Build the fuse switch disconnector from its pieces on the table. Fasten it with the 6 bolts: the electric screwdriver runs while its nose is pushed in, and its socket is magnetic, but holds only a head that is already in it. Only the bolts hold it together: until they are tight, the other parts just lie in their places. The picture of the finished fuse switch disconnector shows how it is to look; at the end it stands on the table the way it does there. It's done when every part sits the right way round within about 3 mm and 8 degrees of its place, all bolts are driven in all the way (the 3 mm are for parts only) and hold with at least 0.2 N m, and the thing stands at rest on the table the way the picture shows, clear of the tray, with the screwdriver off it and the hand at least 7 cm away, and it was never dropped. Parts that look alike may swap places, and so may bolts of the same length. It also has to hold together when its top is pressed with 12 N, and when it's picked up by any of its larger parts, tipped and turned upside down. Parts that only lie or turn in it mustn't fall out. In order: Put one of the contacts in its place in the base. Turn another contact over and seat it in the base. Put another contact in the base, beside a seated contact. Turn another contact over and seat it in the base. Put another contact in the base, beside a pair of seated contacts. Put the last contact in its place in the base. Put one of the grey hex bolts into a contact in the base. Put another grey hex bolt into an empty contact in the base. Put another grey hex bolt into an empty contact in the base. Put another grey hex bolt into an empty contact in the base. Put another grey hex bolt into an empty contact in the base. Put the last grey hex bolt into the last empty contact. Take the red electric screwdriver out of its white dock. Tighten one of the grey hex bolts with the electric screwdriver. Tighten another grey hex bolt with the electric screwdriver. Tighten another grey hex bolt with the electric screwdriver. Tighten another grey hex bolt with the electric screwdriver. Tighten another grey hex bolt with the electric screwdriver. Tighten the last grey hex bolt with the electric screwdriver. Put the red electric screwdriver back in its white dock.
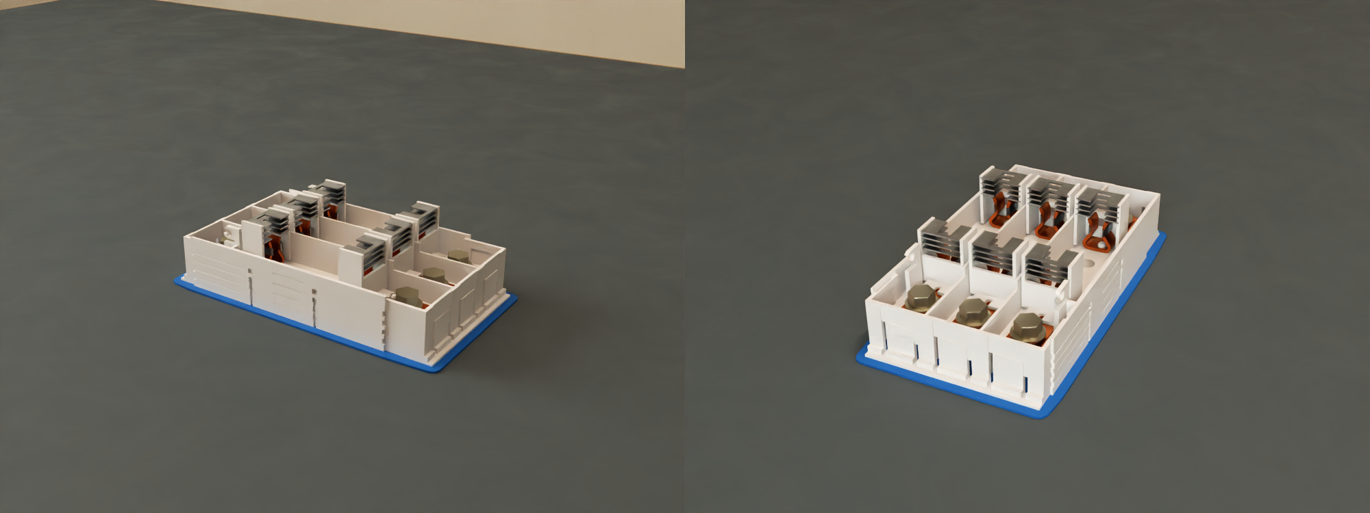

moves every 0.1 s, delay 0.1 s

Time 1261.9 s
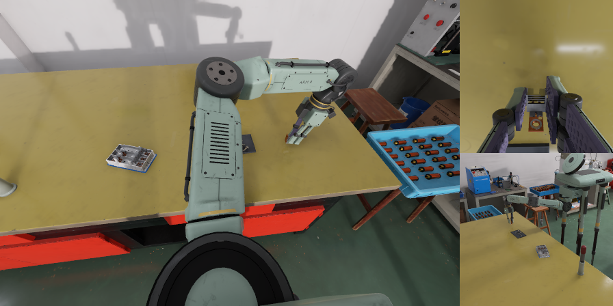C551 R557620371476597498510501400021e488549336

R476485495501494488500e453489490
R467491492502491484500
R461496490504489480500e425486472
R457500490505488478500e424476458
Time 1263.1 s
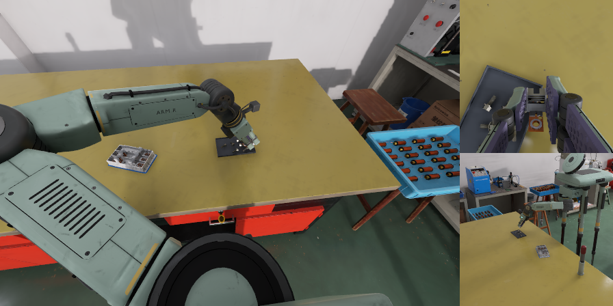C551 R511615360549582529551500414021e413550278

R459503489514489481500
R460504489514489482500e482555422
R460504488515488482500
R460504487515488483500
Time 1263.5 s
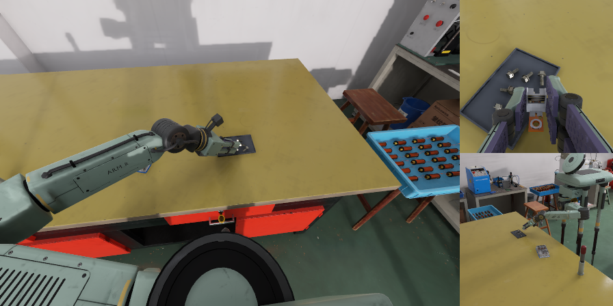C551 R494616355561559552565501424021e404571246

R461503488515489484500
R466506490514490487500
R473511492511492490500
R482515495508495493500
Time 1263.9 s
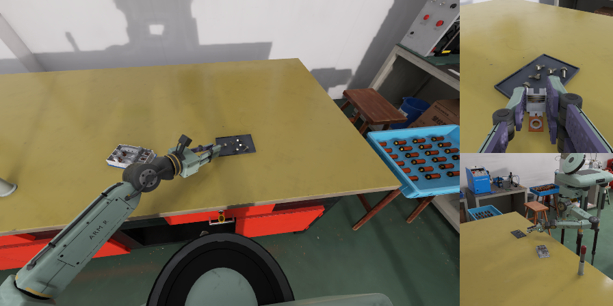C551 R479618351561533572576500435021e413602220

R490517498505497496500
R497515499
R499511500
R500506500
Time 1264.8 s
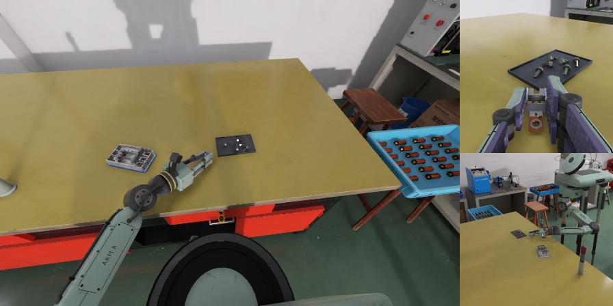C551 R475625350560526576578500438021e419613215

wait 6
R500501500
R500502500499500500500
R500503501
R500503501499500500500
R501503500499500500500
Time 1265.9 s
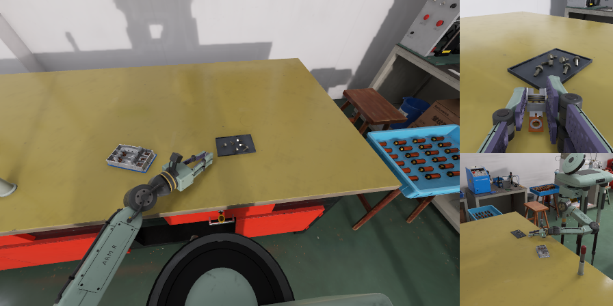C551 R475626350560526576578500438021e419612216

R501503500
R500502500
R499502501
R499502500
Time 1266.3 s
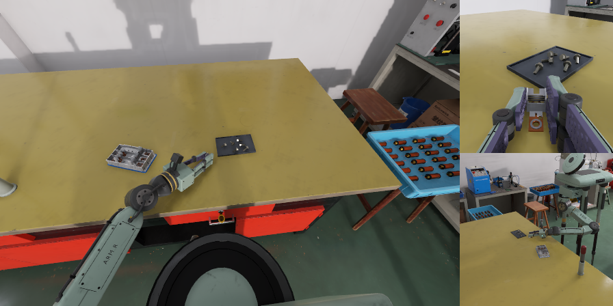C551 R475627350560527575578499438021e419612216

R500500500
hold
hold
hold
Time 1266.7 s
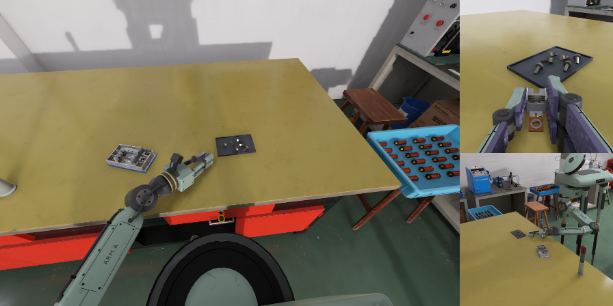C551 R475627350560527575578499438021e419612216

hold
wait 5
R500500500500500500514
R499500500500500500510
hold
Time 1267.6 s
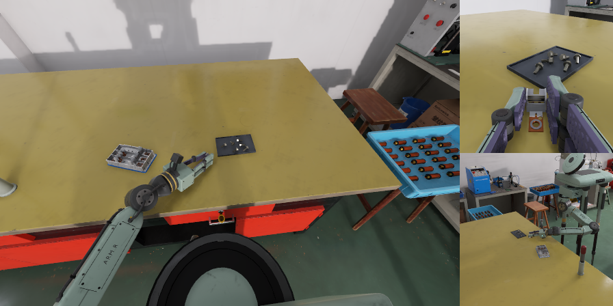C551 R475627350560527575578499438031e419612216

hold
R500499500
R500496500
R500491501
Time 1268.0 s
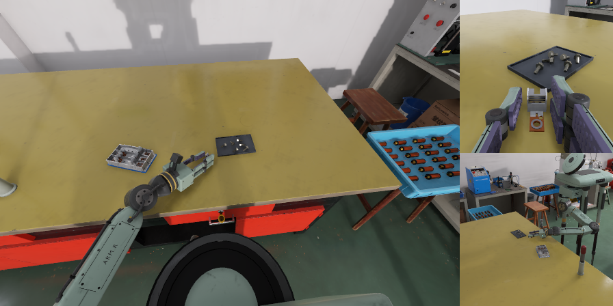C551 R475626350560527575578499438031e419612216

R500486501499502501500
R500483500497504502500
R499483500495508504500
R499486502493512507500
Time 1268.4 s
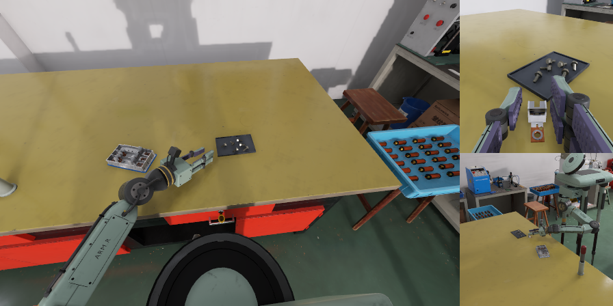C551 R475620350563532571575499433031e414606219

R498491503491516510500
R498494504489520512491
R499496504489522514500
R500497504490523516500
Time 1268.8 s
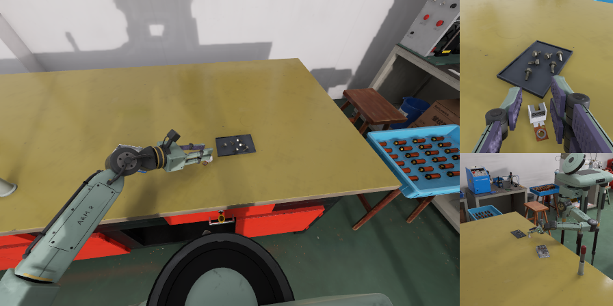C551 R474617352572551547555499416026e407594236

R501498504491523517500e490460554
R501498504492523517500
R501498503494523518500
R501499503495523519500
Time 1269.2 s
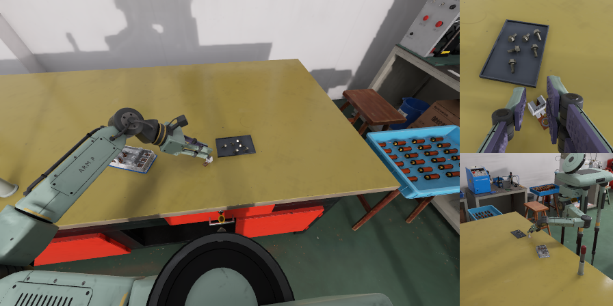C551 R475617353569570520529499404022e404583253

R501498502497523519500
R502498502499523519500
R502499502501523519500e512468537
R503499503502523519500
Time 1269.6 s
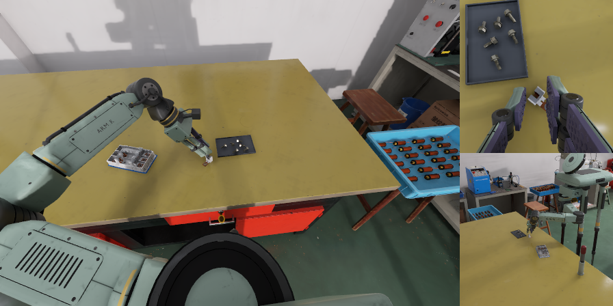C551 R475616354550586498496499400022e407571271

R502499502503523519500
R503498502505523519500
R503500500507523518500
R503500500508523517500e511478513
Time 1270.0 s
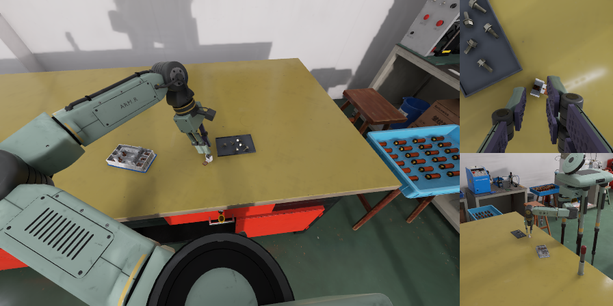C551 R476615355520598491460500408022e413557285

R502500500508520515500
R502500500507517512500
R501500500505512507500
R501500500504507504500
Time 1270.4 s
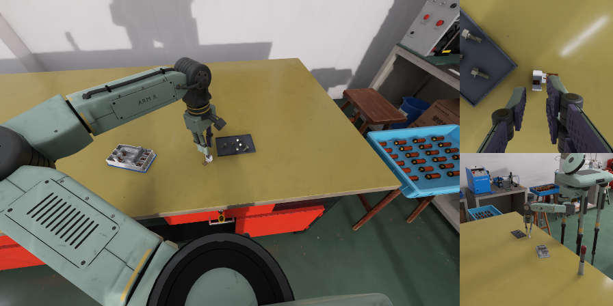C551 R477615354502600498439500421022e416551288

hold
hold
hold
hold
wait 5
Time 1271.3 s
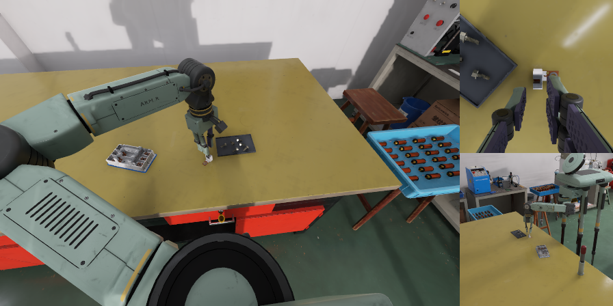C551 R477615354500600500438501422022e416550288

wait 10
R500503499
R501506499
R502510498
R502513498
R502514498
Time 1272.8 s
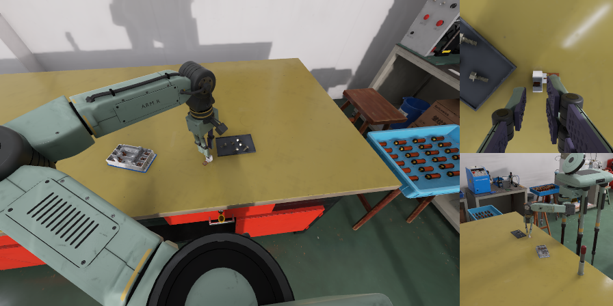C551 R478618354500600500438501422022e416552288

R501514498500499500500
R501512498e500502501
R500509498
R500506500
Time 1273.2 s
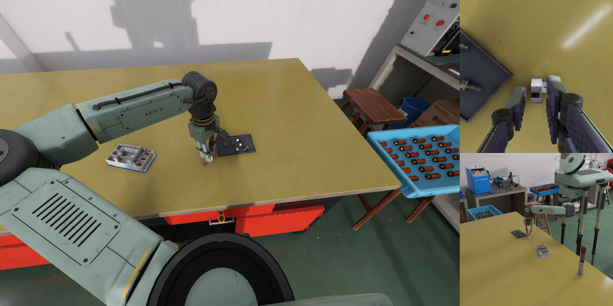C551 R478624353500600500438500421022e416554288

R500504500
hold
hold
R500500500500500500478
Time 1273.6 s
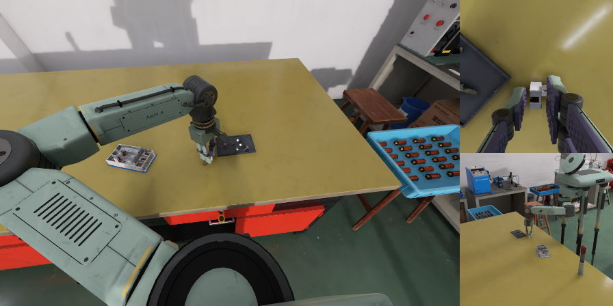C551 R478625353500600500438500421022e415554288

hold
hold
hold
hold
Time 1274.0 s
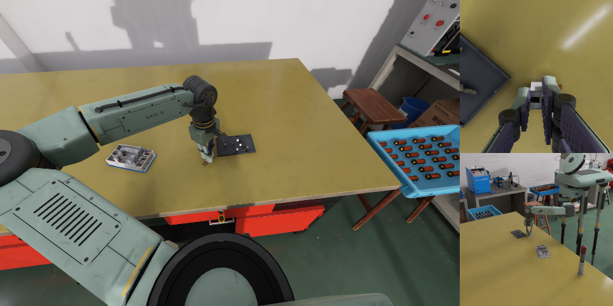C551 R478625353500600500438500421012e415554288

hold
hold
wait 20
R500498500
R499494501
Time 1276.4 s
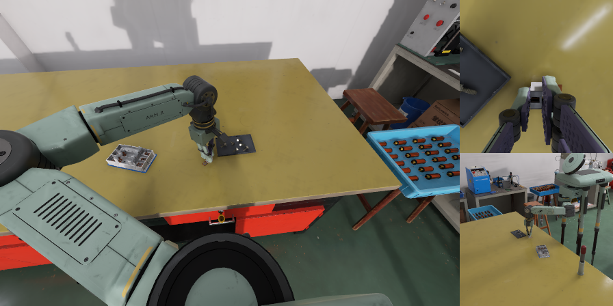C551 R478625353500600500438500421012e415554288

R499488501
R500483501
R499478500500501500500
R496475500500502500500
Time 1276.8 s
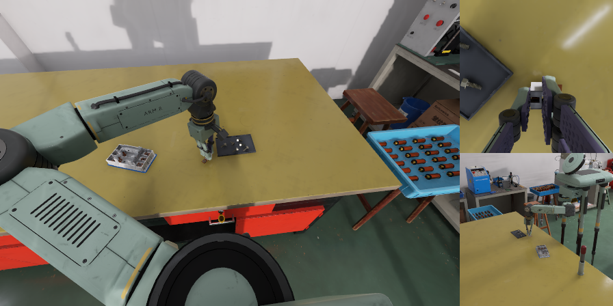C551 R478620353500600500438501421012e416552287

R487476501500506500500e499490491
R478481502500510500500
R466488504500514500500
R456494504499518500500
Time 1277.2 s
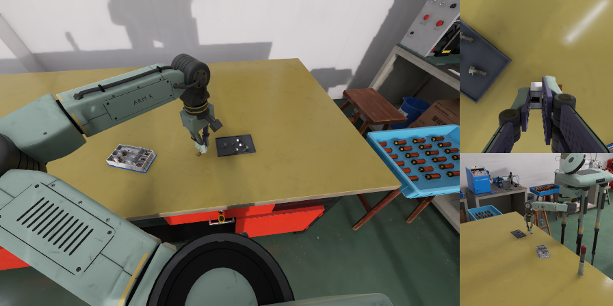C551 R472611354501600501430501428012e414550282

R450499504499520500500e490510481
R447500504500522501500
R447500505500522501500
R445501506500523501500e494510486
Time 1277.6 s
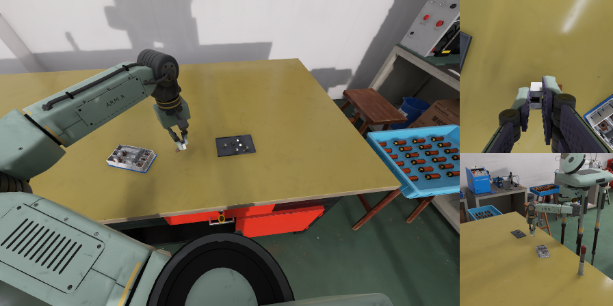C551 R454610356501600500415501448012e411554276

R446501506500523501500
R446500504500523501500
R448499504500523501500e497506493
R447499505500523501500
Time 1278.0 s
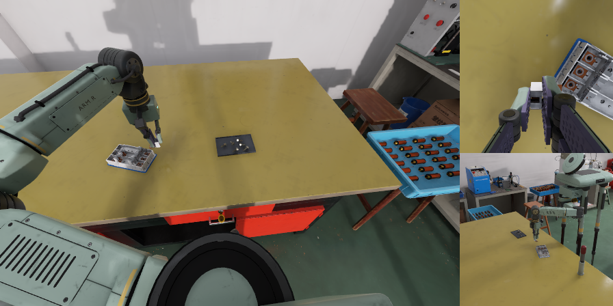C551 R432610358500600499402500478012e408558272

R448499505500522501500
R451502504500521500500e499504500
R459505504501518501500
R468508503501514501500
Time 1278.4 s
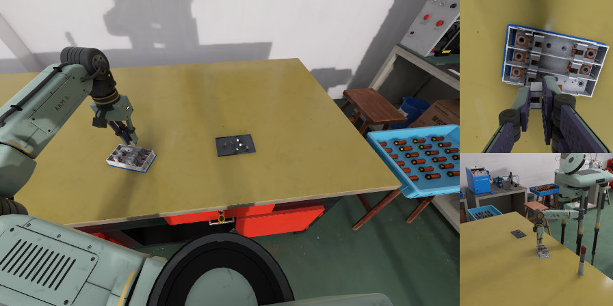C551 R411610360500600499400501509012e408561271

R481509503500509501500
R490508502
R497506501500502501500
hold
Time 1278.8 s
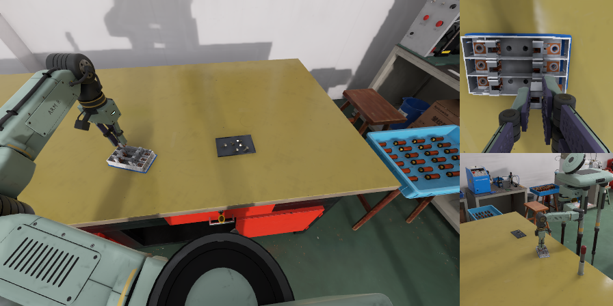C551 R401614361500600499403500523012e407563272

hold
hold
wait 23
R500500501500500499500
R499501501
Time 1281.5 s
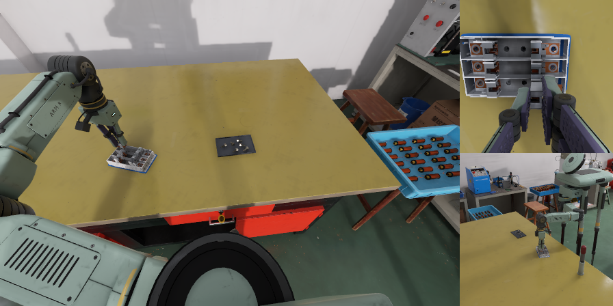C551 R401614361499600500403500523012e407564272

R499502501501500499500
R499503501
R500504501
R500505501
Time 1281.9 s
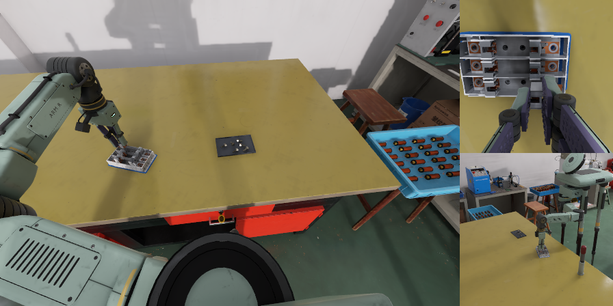C551 R400616361500600500403500523012e407565272

R500506501
R499505500
R499504499
R499503499
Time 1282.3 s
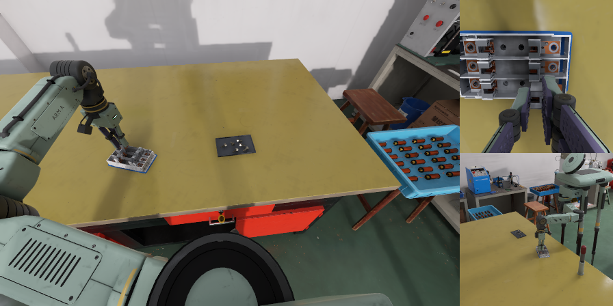C551 R400618361500600500403500523012e407566272

R500503500
hold
R501503500
R501504500
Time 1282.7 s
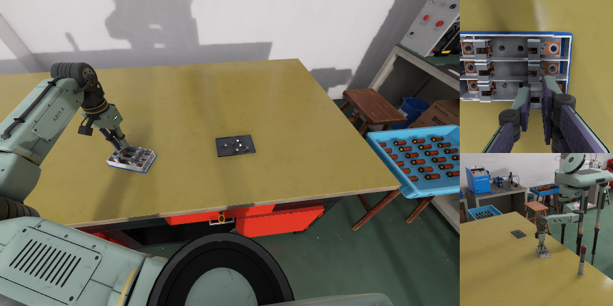C551 R400619361500600500403500523012e407567272

R500504499
R500503499
R500503499
hold
